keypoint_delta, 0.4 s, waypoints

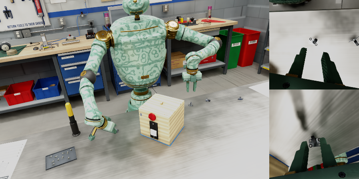R -190 694 857, 26 82 51, -89 0 46, 24. L 312 615 1116, -1 100 0, 100 1 1, 31. Base. Camera 730, -4 46 89, 100 9 0

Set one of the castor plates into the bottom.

R507520512 L500500500
